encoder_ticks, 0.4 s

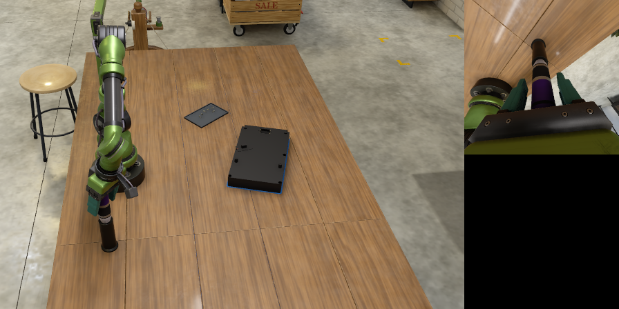R joints 51 9 -37 116 -32 80 111, -23 -305 924, -24 17 -96, -60 -80 1, 60. Camera 143 -1389 1902, 13 78 -61, 99 -14 3
2625,2155,1625,3364,1690,2958,3306,60

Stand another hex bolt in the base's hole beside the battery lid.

2607,2157,1633,3292,1663,3052,3283,60
